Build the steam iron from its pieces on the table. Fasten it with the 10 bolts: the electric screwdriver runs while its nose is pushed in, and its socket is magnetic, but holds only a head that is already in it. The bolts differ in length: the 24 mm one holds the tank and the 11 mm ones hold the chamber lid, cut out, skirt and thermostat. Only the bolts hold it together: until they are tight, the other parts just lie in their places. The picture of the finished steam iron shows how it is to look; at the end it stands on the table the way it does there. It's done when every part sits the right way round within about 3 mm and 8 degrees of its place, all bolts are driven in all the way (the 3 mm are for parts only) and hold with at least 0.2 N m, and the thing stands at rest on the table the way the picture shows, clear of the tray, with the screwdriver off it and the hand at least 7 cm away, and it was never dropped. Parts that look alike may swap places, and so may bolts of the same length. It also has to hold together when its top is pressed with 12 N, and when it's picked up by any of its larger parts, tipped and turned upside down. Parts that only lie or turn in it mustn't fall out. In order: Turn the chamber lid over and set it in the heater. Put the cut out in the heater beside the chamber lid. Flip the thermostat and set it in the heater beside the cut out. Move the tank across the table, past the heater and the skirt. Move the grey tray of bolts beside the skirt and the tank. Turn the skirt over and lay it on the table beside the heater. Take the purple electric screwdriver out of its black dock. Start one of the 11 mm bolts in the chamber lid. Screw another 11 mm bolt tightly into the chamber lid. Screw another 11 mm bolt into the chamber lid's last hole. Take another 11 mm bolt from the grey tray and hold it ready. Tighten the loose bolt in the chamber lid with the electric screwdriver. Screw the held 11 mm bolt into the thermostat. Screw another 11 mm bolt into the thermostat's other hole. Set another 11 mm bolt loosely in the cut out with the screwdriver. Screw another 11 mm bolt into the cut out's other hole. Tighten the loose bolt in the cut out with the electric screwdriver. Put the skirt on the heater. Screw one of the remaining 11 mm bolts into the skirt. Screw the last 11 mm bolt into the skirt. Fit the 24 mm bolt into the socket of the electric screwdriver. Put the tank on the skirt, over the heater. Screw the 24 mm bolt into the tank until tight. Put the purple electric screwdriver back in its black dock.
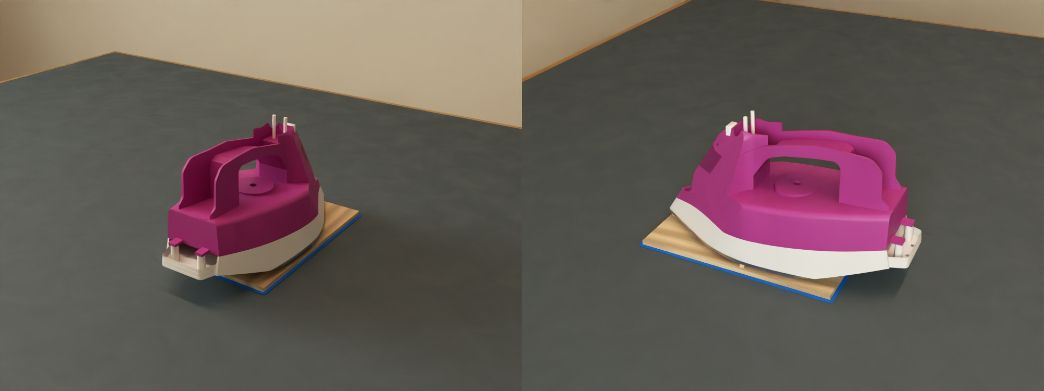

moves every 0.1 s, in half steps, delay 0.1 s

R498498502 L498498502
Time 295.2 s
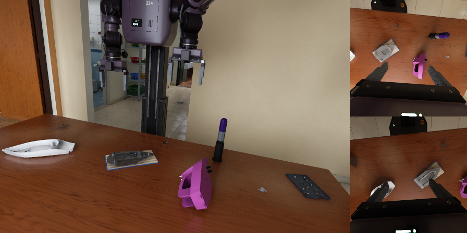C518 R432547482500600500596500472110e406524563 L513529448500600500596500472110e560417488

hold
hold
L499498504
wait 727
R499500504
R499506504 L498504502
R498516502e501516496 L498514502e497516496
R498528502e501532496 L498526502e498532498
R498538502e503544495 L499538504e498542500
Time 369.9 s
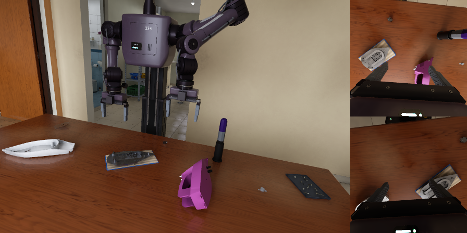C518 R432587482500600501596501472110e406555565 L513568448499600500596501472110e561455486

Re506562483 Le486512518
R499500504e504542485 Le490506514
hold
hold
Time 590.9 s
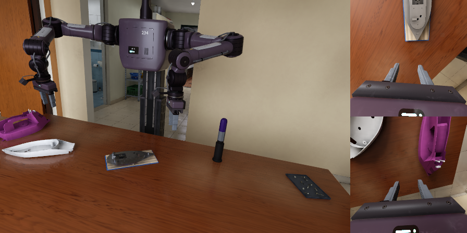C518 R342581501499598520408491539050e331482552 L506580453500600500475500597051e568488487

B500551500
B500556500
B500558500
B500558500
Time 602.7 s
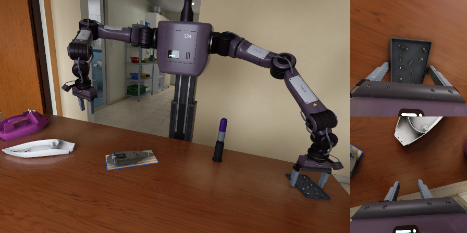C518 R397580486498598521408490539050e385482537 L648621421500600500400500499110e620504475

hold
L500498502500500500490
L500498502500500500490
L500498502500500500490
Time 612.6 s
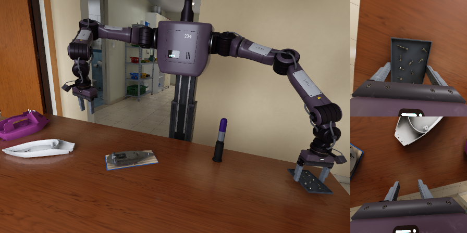C518 R397580486498598521408490539050e385482537 L648614420500600501400500499096e624500477

hold
hold
hold
hold
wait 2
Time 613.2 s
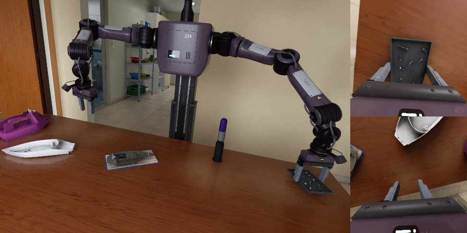C518 R397580486498598521408490539050e384482537 L648614420500600501400500499096e624500477

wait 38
L499490504
L499474504
L498452502
L498426502
L497408505
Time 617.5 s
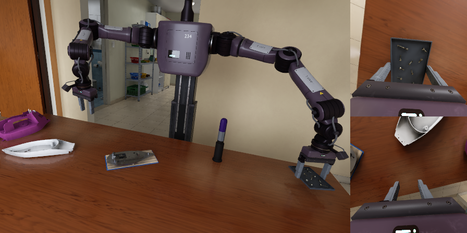C518 R397580486498598521408490539050e384482537 L648608420500600501400500500096e625497479

L498400502
L498400502
L498398502
L496398503
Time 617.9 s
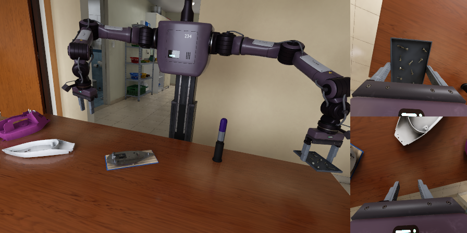C518 R397580486498598521408490539050e385482537 L648588421500600501400500500096e631489486

L496396501
L496400501
L496424501e500480498
L496450501
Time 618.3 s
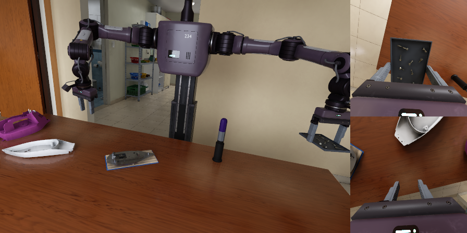C518 R397580486498598521408490539050e385482537 L648568420500600500400500499096e634486491

L496464501e495476493
Re501508496 L496468503e495474495
L496466503
L499464504
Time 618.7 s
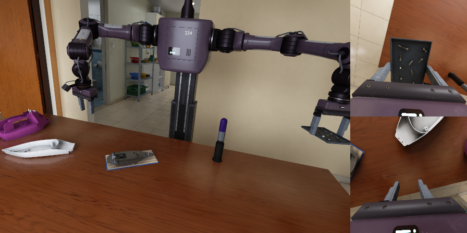C518 R398580486498598521408490539050e385481536 L648562420500600501400500499096e634481491

L498464500
L498476500
hold
hold
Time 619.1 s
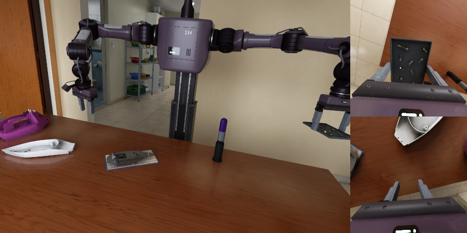C518 R397580486498598521408490539050e385482537 L648558420500600501400500499096e634477491

hold
hold
hold
hold
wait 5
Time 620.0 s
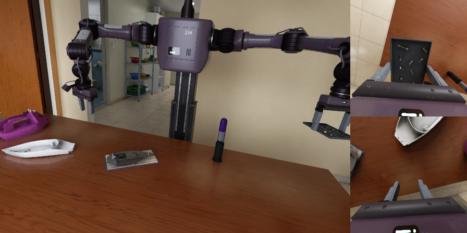C518 R397580486498598521408490539050e385482537 L648558420500600501400500499096e634477491

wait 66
B500496500
B500489500
L495488505 B500481500
B500473500
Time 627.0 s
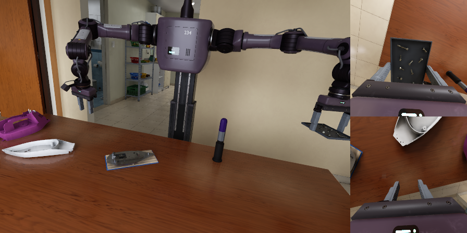C518 R395580486498598521408490539050e383482537 L646558420500600501400500499096e632477491

B500464500
B500457500
B500451500
B500446500
